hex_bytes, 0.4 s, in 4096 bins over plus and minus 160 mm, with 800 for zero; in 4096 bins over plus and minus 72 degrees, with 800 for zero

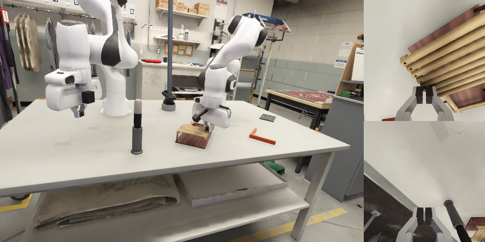R -328 235 642, 0 100 1, 28 -1 96, 3. L 157 327 852, 1 100 0, -68 1 74, 5. Camera 406, 3 33 94, 100 -10 0

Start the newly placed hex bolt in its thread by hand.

801800800800800800EB98027FB7D97FF7FF819EBA
